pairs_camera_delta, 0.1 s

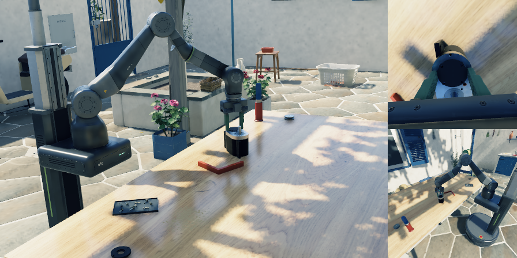R 176 -9 1979, 5 96 29, 95 -14 29, 54. Base. Camera 1441, -5 -96 -29

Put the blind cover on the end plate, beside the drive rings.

position x=+0 y=+3 z=+1 grip=-10 | base forward=+0 left=+0 turn_left=+0.0
